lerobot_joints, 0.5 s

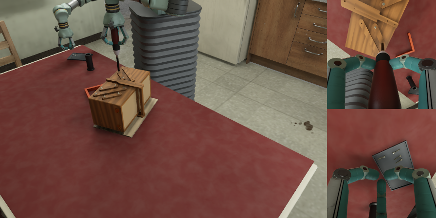R joints 74 28 -89 63 -127 93 5, 603 -221 72, 0 0 -100, -100 -7 0, 11, tips 0 -14 133, 12 7 133, -12 6 132. L joints 117 71 -105 114 -119 119 12, 405 392 324, 1 2 -100, 99 17 2, 25, tips 0 23 132, 18 -9 131, -17 -8 132. Torso joints 401. Base. Camera 634 1547 835, -29 -74 -61, -93 37 -1
{"right_j1.pos": 74.4, "right_j2.pos": 27.7, "right_j3.pos": -89.5, "right_j4.pos": 63.4, "right_j5.pos": -127.2, "right_j6.pos": 93.0, "right_j7.pos": 5.2, "right_grip.pos": 8, "right_thumb_x.pos": 0.0, "right_thumb_y.pos": -13.5, "right_thumb_z.pos": 132.7, "right_index_x.pos": 11.8, "right_index_y.pos": 6.9, "right_index_z.pos": 132.5, "right_middle_x.pos": -11.5, "right_middle_y.pos": 6.5, "right_middle_z.pos": 132.4, "left_j1.pos": 117.1, "left_j2.pos": 71.0, "left_j3.pos": -104.9, "left_j4.pos": 114.3, "left_j5.pos": -119.3, "left_j6.pos": 118.7, "left_j7.pos": 12.1, "left_grip.pos": 18, "left_thumb_x.pos": 0.0, "left_thumb_y.pos": 22.7, "left_thumb_z.pos": 131.6, "left_index_x.pos": 18.1, "left_index_y.pos": -9.1, "left_index_z.pos": 131.5, "left_middle_x.pos": -17.1, "left_middle_y.pos": -8.5, "left_middle_z.pos": 131.6, "t1.pos": 401.3, "forward.pos": 0.0, "left.pos": 0.0, "turn_left.pos": 0.0}

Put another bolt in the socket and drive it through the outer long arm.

{"right_j1.pos": 74.3, "right_j2.pos": 27.7, "right_j3.pos": -89.5, "right_j4.pos": 63.5, "right_j5.pos": -127.2, "right_j6.pos": 92.9, "right_j7.pos": 5.2, "right_grip.pos": 8, "right_thumb_x.pos": 0.0, "right_thumb_y.pos": -13.0, "right_thumb_z.pos": 132.5, "right_index_x.pos": 11.9, "right_index_y.pos": 7.1, "right_index_z.pos": 132.5, "right_middle_x.pos": -11.6, "right_middle_y.pos": 6.5, "right_middle_z.pos": 132.4, "left_j1.pos": 117.0, "left_j2.pos": 70.5, "left_j3.pos": -104.9, "left_j4.pos": 113.6, "left_j5.pos": -119.3, "left_j6.pos": 118.7, "left_j7.pos": 11.8, "left_grip.pos": 7, "left_thumb_x.pos": 0.0, "left_thumb_y.pos": 6.7, "left_thumb_z.pos": 120.7, "left_index_x.pos": -1.1, "left_index_y.pos": 4.6, "left_index_z.pos": 113.6, "left_middle_x.pos": -2.2, "left_middle_y.pos": -0.3, "left_middle_z.pos": 120.6, "t1.pos": 401.3, "forward.pos": 0.1, "left.pos": 0.0, "turn_left.pos": 0.0}
